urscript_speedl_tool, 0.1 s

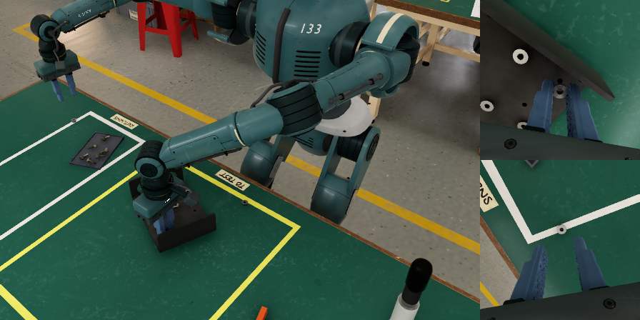R -525 760 1184, 2 100 0, -74 1 -67, 30. L -182 820 712, 0 100 0, -62 0 -79, 15. Base. Camera 867, -1 65 76, 100 1 0

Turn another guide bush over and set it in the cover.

speedl(in_tool([-0.010, -0.005, 0.108, -0.03, -0.03, 0.03]), a=5) # right
rq_move(185) # right
speedl(in_tool([0.000, 0.000, 0.000, 0.00, 0.00, 0.00]), a=5) # left
rq_move(255) # left
set_base([0.000, 0.000, 0.00])
